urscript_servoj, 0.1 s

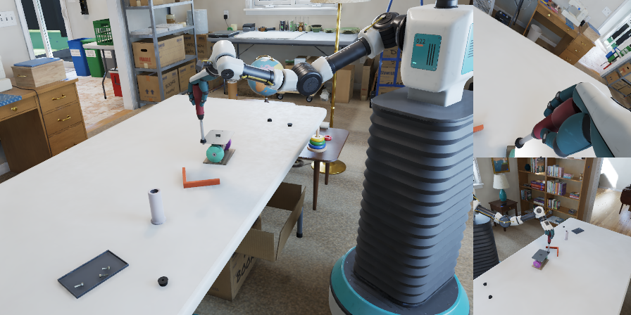R joints 56 25 53 -20 -86 55, 589 -565 259, 5 -7 -100, 25 -96 8, 20, tips 17 32 123, 24 64 125, 7 70 125, -10 43 56, -22 42 51. Torso joints 357. Base. Camera 1284 648 682, -52 -74 -43, -81 59 -4
servoj([0.9835, 0.4299, 0.9326, -0.3422, -1.4941, 0.9670])
rq_move(202)
set_thumb([0.017, 0.032, 0.123])
set_index([0.024, 0.064, 0.125])
set_middle([0.007, 0.070, 0.125])
set_ring([-0.010, 0.043, 0.056])
set_little([-0.022, 0.042, 0.051])
set_torso([0.357])
set_base([0.000, 0.000, 0.0000])

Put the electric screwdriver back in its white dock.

servoj([0.9804, 0.4290, 0.9246, -0.3390, -1.4927, 0.9696])
rq_move(242)
set_thumb([0.020, 0.060, 0.111])
set_index([0.022, 0.054, 0.122])
set_middle([0.006, 0.051, 0.118])
set_little([-0.021, 0.041, 0.051])
set_base([0.000, 0.000, 0.0001])
